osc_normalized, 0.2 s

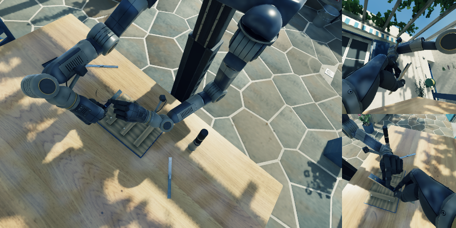R 520 -69 259, -48 -22 -85, 2 96 -26, 0, tips 15 37 125, 16 55 126, 7 44 66, -10 42 59, -21 41 54. L 477 -59 264, 35 -93 -13, -41 -2 -91, 10, tips 15 -29 125, 16 -65 126, 6 -43 71, -10 -40 65, -21 -39 59. Base. Camera 660 253 907, -42 -15 -89, -63 76 17

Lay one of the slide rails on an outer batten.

[0.000, 0.000, 0.000, 0.000, 0.000, 0.000, 1.00, 0.000, 0.000, 0.000, 0.000, 0.000, 0.000, 0.000, 0.000, 0.000, 0.000, 0.000, 0.000, 0.000, 0.000, 0.000, -0.015, 0.041, 0.006, 0.000, 0.000, 0.000, 0.77, 0.000, 0.000, 0.000, 0.000, 0.000, 0.000, 0.000, 0.000, 0.007, 0.000, 0.001, 0.007, 0.000, 0.000, 0.000, 0.000, 0.000, 0.000]
